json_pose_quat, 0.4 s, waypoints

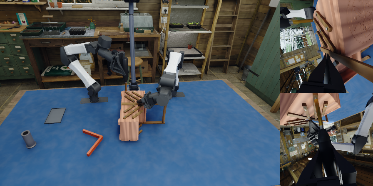R 221 -74 295, 58 76 -31, -80 61 1, 35. L 348 -13 174, -28 -84 -46, 45 31 -84, 3. Camera 1113 -134 744, -82 14 -55, 15 99 2
{"right": {"position": [0.221, -0.074, 0.295], "rotation": [0.526, -0.357, 0.725, 0.263], "gripper": 0.035}, "left": {"position": [0.348, -0.013, 0.174], "rotation": [0.005, 0.274, 0.810, -0.519], "gripper": 0.003}}

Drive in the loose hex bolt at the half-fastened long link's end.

{"right": {"position": [0.221, -0.074, 0.294], "gripper": 0.025}, "left": {"rotation": [0.006, 0.274, 0.810, -0.519], "gripper": 0.004}}
